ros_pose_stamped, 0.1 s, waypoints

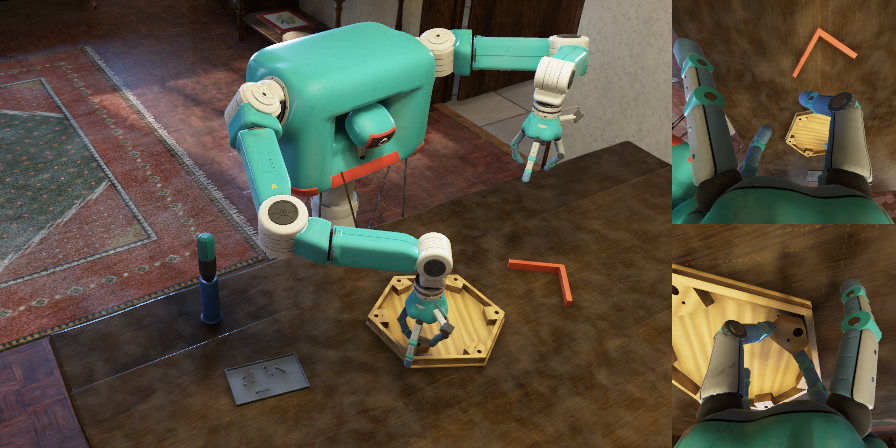R 535 -201 51, 0 0 -100, -90 -43 0, 31, tips 0 -22 122, 76 0 122, 0 22 122, -75 0 122. L 432 220 271, -1 0 -100, 90 45 0, 48, tips 0 31 123, 92 0 112, 0 -30 123, -93 0 111. Base. Camera 1243 -1044 1104, -62 53 -58, 62 78 4
right_pose: {position: {x: 0.5350, y: -0.2011, z: 0.0507}, orientation: {x: -0.846, y: 0.532, z: 0.002, w: 0.000}}
right_gripper: {position: 0.0308}
right_thumb: {thumb_x: 0.0000, thumb_y: -0.0219, thumb_z: 0.1223}
right_index: {index_x: 0.0755, index_y: 0.0000, index_z: 0.1218}
right_middle: {middle_x: 0.0000, middle_y: 0.0222, middle_z: 0.1223}
right_ring: {ring_x: -0.0748, ring_y: 0.0000, ring_z: 0.1216}
left_pose: {position: {x: 0.4320, y: 0.2198, z: 0.2709}, orientation: {x: -0.526, y: -0.850, z: 0.001, w: 0.004}}
left_gripper: {position: 0.0475}
left_thumb: {thumb_x: 0.0000, thumb_y: 0.0307, thumb_z: 0.1229}
left_index: {index_x: 0.0919, index_y: 0.0000, index_z: 0.1123}
left_middle: {middle_x: 0.0000, middle_y: -0.0302, middle_z: 0.1229}
left_ring: {ring_x: -0.0929, ring_y: 0.0000, ring_z: 0.1115}
base: {forward: 0.0000, left: 0.0000, turn_left: 0.000}

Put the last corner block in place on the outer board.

right_pose: {position: {x: 0.5306, y: -0.2001, z: 0.0487}, orientation: {x: -0.845, y: 0.535, z: -0.003, w: -0.001}}
right_gripper: {position: 0.0158}
right_thumb: {thumb_x: 0.0000, thumb_y: -0.0062, thumb_z: 0.1144}
right_index: {index_x: 0.0755, index_y: 0.0000, index_z: 0.1217}
right_middle: {middle_x: 0.0000, middle_y: -0.0008, middle_z: 0.1107}
right_ring: {ring_x: -0.0749, ring_y: 0.0000, ring_z: 0.1216}
left_pose: {position: {x: 0.4317, y: 0.2193, z: 0.2703}, orientation: {x: -0.522, y: -0.853, z: 0.000, w: 0.005}}
left_gripper: {position: 0.0476}
left_thumb: {thumb_x: 0.0000, thumb_y: 0.0305, thumb_z: 0.1229}
left_index: {index_x: 0.0960, index_y: 0.0000, index_z: 0.1085}
left_middle: {middle_x: 0.0000, middle_y: -0.0294, middle_z: 0.1228}
left_ring: {ring_x: -0.0954, ring_y: 0.0000, ring_z: 0.1091}
base: {forward: 0.0001, left: 0.0000, turn_left: 0.000}
